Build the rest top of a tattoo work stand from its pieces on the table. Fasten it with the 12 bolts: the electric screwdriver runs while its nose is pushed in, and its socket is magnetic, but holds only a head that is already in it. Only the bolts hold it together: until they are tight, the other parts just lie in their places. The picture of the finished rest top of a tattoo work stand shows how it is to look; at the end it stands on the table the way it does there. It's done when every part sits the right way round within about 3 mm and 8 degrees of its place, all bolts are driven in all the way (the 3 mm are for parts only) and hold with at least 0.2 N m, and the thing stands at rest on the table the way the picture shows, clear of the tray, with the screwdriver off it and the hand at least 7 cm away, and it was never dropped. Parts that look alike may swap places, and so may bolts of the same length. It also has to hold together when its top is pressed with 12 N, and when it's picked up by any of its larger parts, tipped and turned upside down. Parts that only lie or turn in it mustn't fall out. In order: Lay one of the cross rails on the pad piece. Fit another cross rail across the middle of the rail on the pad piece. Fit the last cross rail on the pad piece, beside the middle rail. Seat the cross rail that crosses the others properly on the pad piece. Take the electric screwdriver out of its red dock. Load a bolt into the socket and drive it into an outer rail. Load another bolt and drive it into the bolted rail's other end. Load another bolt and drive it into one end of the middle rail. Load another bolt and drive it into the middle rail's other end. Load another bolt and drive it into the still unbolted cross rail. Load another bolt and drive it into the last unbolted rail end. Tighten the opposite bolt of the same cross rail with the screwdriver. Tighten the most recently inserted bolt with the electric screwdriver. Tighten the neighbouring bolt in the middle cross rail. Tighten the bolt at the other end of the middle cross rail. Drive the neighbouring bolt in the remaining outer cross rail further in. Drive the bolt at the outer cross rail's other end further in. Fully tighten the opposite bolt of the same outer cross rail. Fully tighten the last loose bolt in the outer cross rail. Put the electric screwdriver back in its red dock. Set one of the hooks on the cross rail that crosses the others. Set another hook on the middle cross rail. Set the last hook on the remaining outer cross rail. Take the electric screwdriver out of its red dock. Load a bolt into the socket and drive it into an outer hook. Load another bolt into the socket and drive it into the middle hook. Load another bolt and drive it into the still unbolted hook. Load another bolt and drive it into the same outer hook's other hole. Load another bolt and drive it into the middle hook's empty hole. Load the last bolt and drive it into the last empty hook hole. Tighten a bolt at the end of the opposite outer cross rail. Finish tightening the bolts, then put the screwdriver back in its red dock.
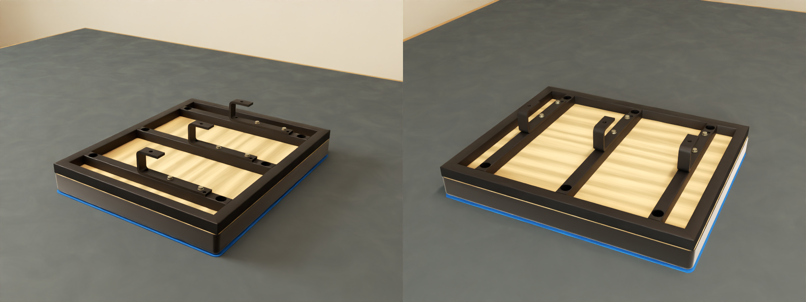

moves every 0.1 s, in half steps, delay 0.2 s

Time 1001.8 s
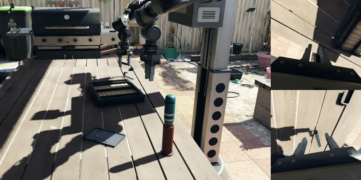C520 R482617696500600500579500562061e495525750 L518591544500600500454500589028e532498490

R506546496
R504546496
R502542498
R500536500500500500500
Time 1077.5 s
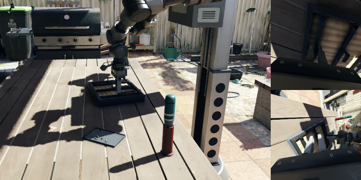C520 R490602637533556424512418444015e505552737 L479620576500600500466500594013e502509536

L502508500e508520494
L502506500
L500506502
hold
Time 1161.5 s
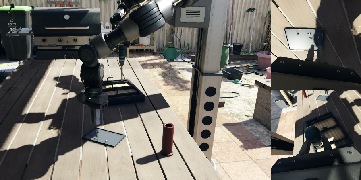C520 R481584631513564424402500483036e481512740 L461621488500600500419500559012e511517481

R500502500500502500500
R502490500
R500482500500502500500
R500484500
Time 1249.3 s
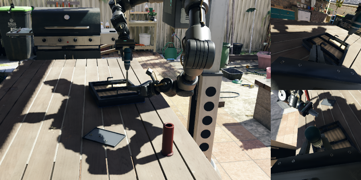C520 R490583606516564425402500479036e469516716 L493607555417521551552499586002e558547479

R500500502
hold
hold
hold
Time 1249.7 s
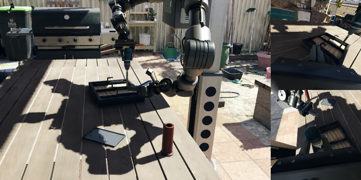C520 R490583606516564425402500479036e469516716 L493607555417521551552499585002e557546479

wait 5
R500502500
R500504500
R500508500500502500500
R500512500
R500512500500502500500
hold
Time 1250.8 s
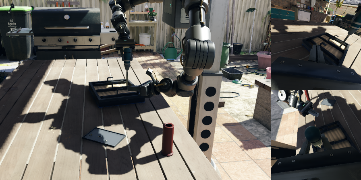C520 R490583606516564425402500480036e469516716 L493607555417521551552499585002e557546479

R500508500500502500500
hold
hold
R500508500500502500500
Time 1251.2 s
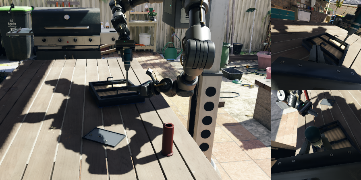C520 R490584606515564425402500480036e469517716 L494607555417521551552499585002e557546479

hold
hold
R500506500500502500500
hold
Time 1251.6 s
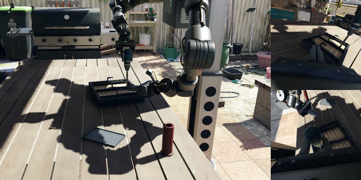C520 R490584606514564424402500482036e470517716 L494607555417521551552499585002e557547479

hold
R500506500502502500500
hold
R500500500500500500500
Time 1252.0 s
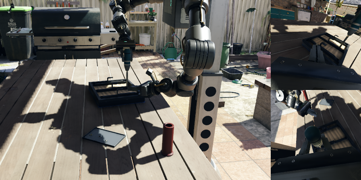C520 R490584606514564424402500482036e470517716 L494607555417521551552499585002e557546479

hold
hold
hold
hold
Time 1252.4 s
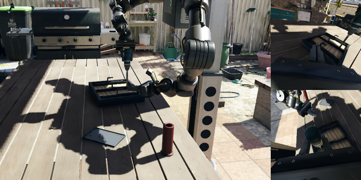C520 R490583606514564424402500482036e470517717 L493607555417521551552499585002e557546479

hold
R500496500
R500480500
R500476500
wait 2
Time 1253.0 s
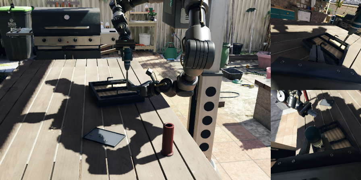C520 R490582606514564424402500482036e470517717 L493607555417521551552499585002e557547479

hold
hold
hold
hold
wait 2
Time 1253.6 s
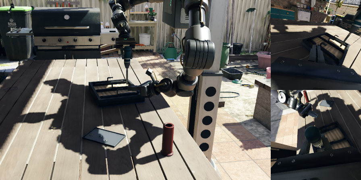C520 R490580606514564424402500482036e469515717 L493607555417521551552499585002e557546479

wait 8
R500494502
R500492502
R500480500
R500468498
R501454492
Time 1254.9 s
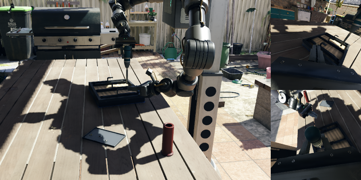C520 R490579606514564425402500482036e469514717 L493607555417521551552499585002e557546479

R504444479
R506442457500502500500
R507446433500504500500e471462429
R509458415500506500500
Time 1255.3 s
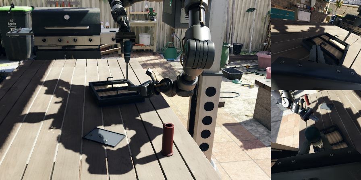C520 R490569602514564424402500482036e466507713 L493607555417521551552499585002e557546479

R510464400498506500500
R511472394498506500500
R511476394500506500500e490480382
R511480392500506500500
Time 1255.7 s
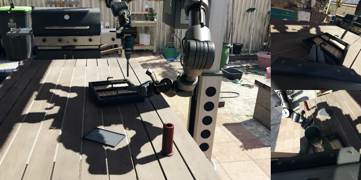C520 R492562583511564424401500486036e461503693 L493607555417521551552499585002e557547479

R511482394500506500500
R512490398500506500500
R511494406498506502500
R508502425498506502500
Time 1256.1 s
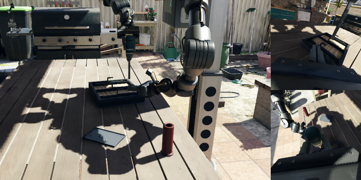C520 R494559562508564424401501490036e461500670 L493607555417521551552499585002e557546479

R507508447e512504444
R503510472
R501508490
R498504498
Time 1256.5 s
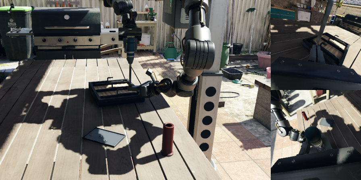C520 R496561550506564423400500492036e464502658 L493607555417521551552499585002e557547478

hold
hold
hold
hold
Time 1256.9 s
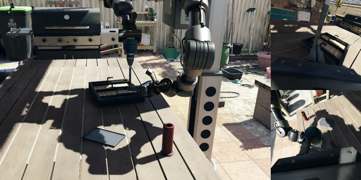C520 R496562550506564423400500492036e464502658 L493607555417521551552499585002e557547478

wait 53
R499498506500502500500
R493502511
R489504515
R490504517500500498500
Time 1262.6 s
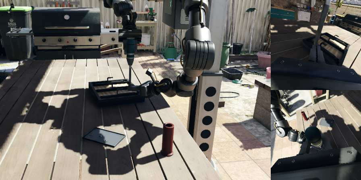C520 R495562550505564423400500493036e464502658 L493607555417521551552499585002e557547478

R493504513
R497506506
R500508502
R500506500
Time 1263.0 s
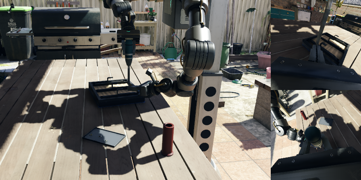C520 R494563553505564423400500493036e463503661 L493607555417521551552499585002e557547478

R502506502 L500498500500500502500
R500508502 L500496502503500506500
L500496502505500510500
R500506500502500500500 L500496502505500512500
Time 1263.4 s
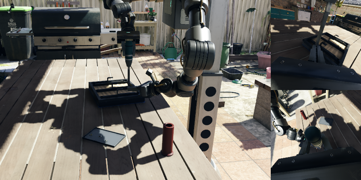C520 R494564553505564423400500493036e464505662 L493607555416520551552500585003e558547479

R500508500 L498496500507500513500
R500510502 L498496502509500513500
R500510502 L498496500510500515500
L498496502508500515500
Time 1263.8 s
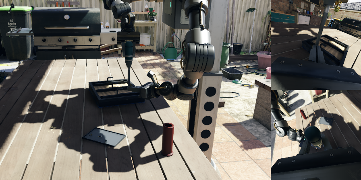C520 R494565553505564424400500493036e464505661 L493607555415512552552500585002e558551481

L500496502507500511500
L500496500505500508500
R502502502 L500494500503500506500
R502498502
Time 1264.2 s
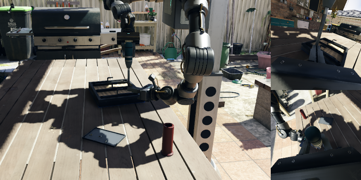C520 R493565553506564424400501493036e464505661 L493607555415504552552500585002e559554484

hold
R502498500
L500498500
hold
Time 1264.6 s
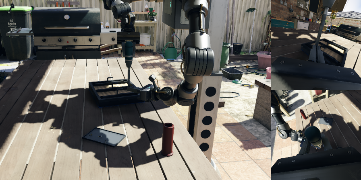C520 R494565553505564424400500493036e464505661 L493607555415503552552500585002e559554484

hold
R500500502
hold
hold
R502498502
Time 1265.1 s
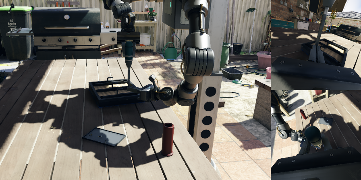C520 R494565553505564424400500493036e464505661 L493607555415502552552500585002e559554484

R502494502
hold
R500494500
hold
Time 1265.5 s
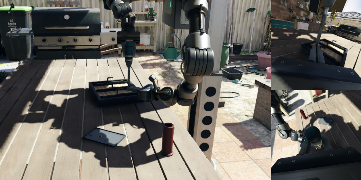C520 R494564553505564424400500493036e464505661 L493606555415502553553500585002e559554484

hold
R502496502
hold
hold
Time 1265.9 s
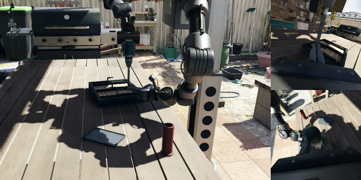C520 R494564552505565424400500493036e464504661 L493606555415502552553500585002e559554484

hold
hold
hold
hold
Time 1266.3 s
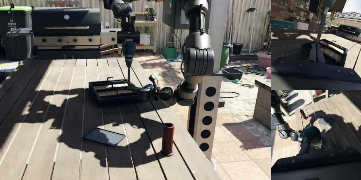C520 R494564553505565424400500493036e464504661 L493606555415502553553500585002e559554484

R500498502
R500500502 L500502500500498500512
hold
hold
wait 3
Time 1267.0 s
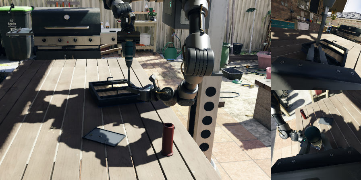C520 R494565553505565424400500493036e464504661 L493607555414502552552500586014e560555485

L504498500
L510498495
R502496502 L515500486498500498500
R502490502 L520502476495500494500
R503486510 L514506458491502487500
R504484524 L500512440482502478500
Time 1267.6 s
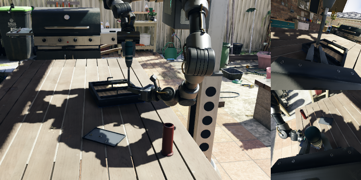C520 R494564553505565424400500493036e464504661 L495607553414503552552500586014e561553483

R509488547 L478518424472502467500
R511492569 L463524413466502457500
R515496587 L452524406461504452500
R518500597 L450524403459504448500e467386453
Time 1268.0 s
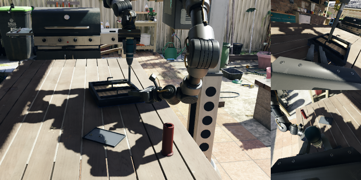C520 R495562559505565424400500493036e462503668 L494610541417524551553503585014e559538472

R517512589 L452524400459504448500
R515526571 L453524396460506448500
R511542545e507542548 L455526396460506448503
R504550522 L455524394461506448500
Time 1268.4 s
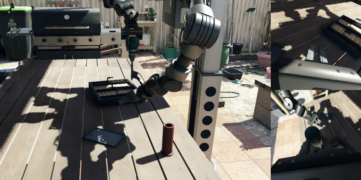C520 R498562574505564424400500494036e461504680 L485614524431558542556507583014e554522466

R501556508 L455524394460508446497
R498550504 L453522394462508444500
R500536504 L456518400464508445500
R500520502 L460518406467508449500
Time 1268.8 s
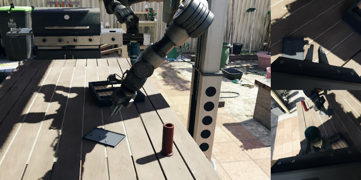C520 R499573580505565424400500493036e464516688 L475619501462590523563507577013e540514466

R502508502 L468518421471508455500
R500502500 L476518444478506466500
L487518467486504479500
L495516486493502489500
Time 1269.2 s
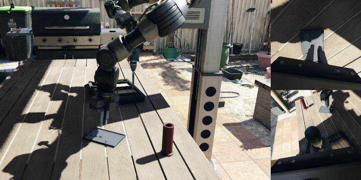C520 R499577581505565424400500493036e464518688 L468622484490599506568502574013e523515473

L500510498
hold
hold
L500502502
